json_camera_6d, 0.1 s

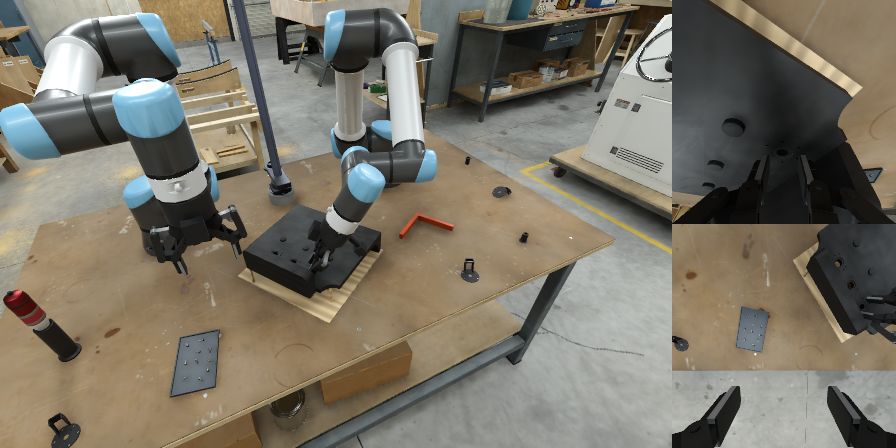R -227 64 601, 5 78 63, 91 -29 29, 85. L -55 100 861, -43 69 58, -3 63 -77, 31. Camera 724, -5 -78 -63
{"right": {"position": [-0.227, 0.064, 0.601], "rotation": [-0.410, -0.556, 0.723, 0.911, -0.293, 0.292], "gripper": 0.085}, "left": {"position": [-0.055, 0.100, 0.861], "rotation": [0.900, 0.355, 0.251, -0.034, 0.633, -0.773], "gripper": 0.031}}

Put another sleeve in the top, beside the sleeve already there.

{"right": {"position": [-0.227, 0.064, 0.601], "rotation": [-0.410, -0.556, 0.723, 0.911, -0.293, 0.292], "gripper": 0.085}, "left": {"position": [-0.055, 0.098, 0.859], "rotation": [0.900, 0.355, 0.251, -0.034, 0.633, -0.773], "gripper": 0.031}}
